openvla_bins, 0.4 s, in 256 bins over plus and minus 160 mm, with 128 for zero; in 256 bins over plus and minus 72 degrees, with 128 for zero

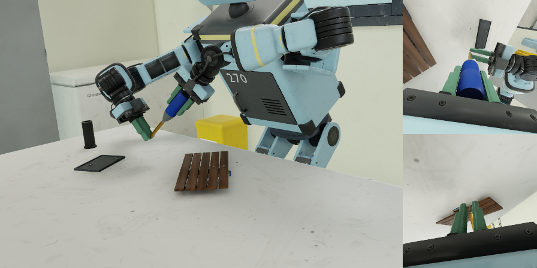R -166 5 1525, 56 82 -10, 51 -25 82, 12. L -74 -82 1441, -56 62 55, -64 -74 18, 36. Base. Camera 453, -8 -97 -24

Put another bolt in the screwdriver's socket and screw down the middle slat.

113 127 132 134 133 131 30 136 121 118 125 129 124 0 128 128 128
